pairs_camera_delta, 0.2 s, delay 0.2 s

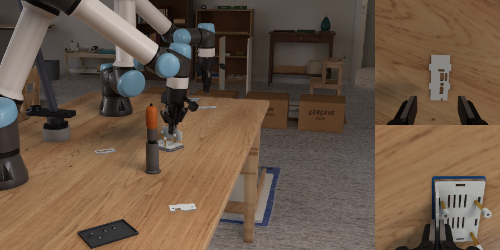R -53 10 1698, -11 95 28, -64 15 -76, 2. L 88 -173 2236, 1 96 27, 16 27 -95, 50. Camera 524, 0 -96 -27

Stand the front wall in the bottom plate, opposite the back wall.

R: position x=-1 y=+2 z=+0 rotation rx=-0.8 ry=-0.1 rz=+0.4 grip=-2 | L: position x=+0 y=+0 z=+0
